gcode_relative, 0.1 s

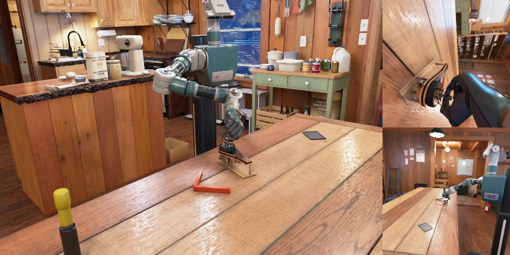R 576 -244 106, 11 -73 -68, 99 15 0, 0, tips 18 38 106, 19 54 107, 7 45 63, -10 43 56, -22 42 51. Base. Camera 1627 -869 558, -87 39 -30, 42 91 -4

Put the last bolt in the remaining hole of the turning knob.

G91 G1 X0.5 Y0.2 Z-2.0
